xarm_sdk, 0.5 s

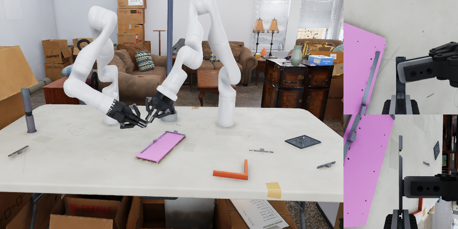R 475 -92 157, -14 84 -52, 0 53 85, 3. L 436 -56 168, 0 -54 -84, -5 -84 54, 7. Camera 1581 91 585, -94 -4 -33, -5 100 0
right.set_servo_cartesian([475.0, -91.9, 156.8, 121.6, -4.1, -172.9])
right.set_gripper_position(32)
left.set_servo_cartesian([435.9, -55.7, 168.5, 147.5, -1.5, -2.3])
left.set_gripper_position(65)

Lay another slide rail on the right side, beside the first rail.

right.set_servo_cartesian([474.9, -92.2, 157.1, 121.5, -4.2, -172.8])
right.set_gripper_position(189)
left.set_servo_cartesian([435.9, -55.6, 168.4, 147.6, -1.5, -2.2])
left.set_gripper_position(0)
